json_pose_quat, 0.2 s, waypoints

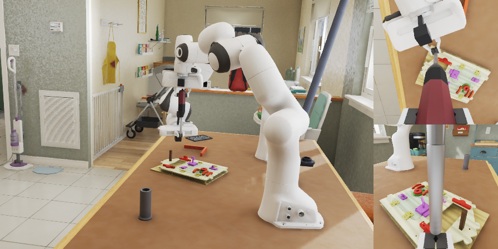R 520 -187 128, -34 93 -10, 94 34 0, 2. L 517 -174 340, 0 -1 -100, -100 0 0, 34. Camera 208 1623 590, 15 -96 -22, -99 -16 4
{"right": {"position": [0.520, -0.187, 0.128], "rotation": [0.550, -0.426, -0.607, -0.384], "gripper": 0.002}, "left": {"position": [0.517, -0.174, 0.340], "rotation": [0.002, 0.708, -0.706, 0.002], "gripper": 0.034}}

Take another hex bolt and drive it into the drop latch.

{"right": {"position": [0.520, -0.187, 0.129], "rotation": [0.553, -0.424, -0.605, -0.387], "gripper": 0.000}, "left": {"position": [0.517, -0.173, 0.336], "rotation": [0.001, 0.708, -0.707, 0.002], "gripper": 0.000}}
